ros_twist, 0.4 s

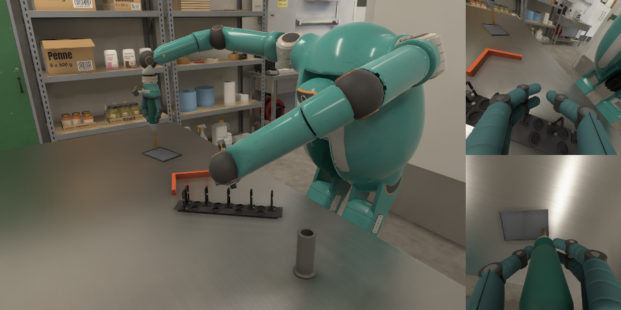R 462 -604 904, 1 0 -100, 29 -96 1, 27, tips 0 -22 145, 12 22 146, -12 22 146. L 439 -11 865, -52 -71 -47, -85 47 23, 8, tips 0 13 146, 12 -12 147, -12 -12 147. Base. Camera 889 732 1259, -48 -80 -36, -85 52 -2

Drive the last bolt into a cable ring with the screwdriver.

right_twist: {linear: {x: 0.002, y: 0.074, z: 0.000}, angular: {x: 0.01, y: 0.00, z: 0.28}}
right_gripper: {position: 0.012}
right_thumb: {thumb_x: 0.000, thumb_y: 0.000, thumb_z: 0.000}
right_index: {index_x: 0.000, index_y: 0.000, index_z: 0.000}
right_middle: {middle_x: 0.000, middle_y: 0.000, middle_z: 0.000}
left_twist: {linear: {x: 0.000, y: 0.000, z: 0.000}, angular: {x: 0.00, y: 0.00, z: 0.00}}
left_gripper: {position: 0.008}
left_thumb: {thumb_x: 0.000, thumb_y: 0.000, thumb_z: 0.000}
left_index: {index_x: 0.000, index_y: 0.000, index_z: 0.000}
left_middle: {middle_x: 0.000, middle_y: 0.000, middle_z: 0.000}
cmd_vel: {linear: {x: 0.000, y: 0.000}, angular: {z: 0.000}}
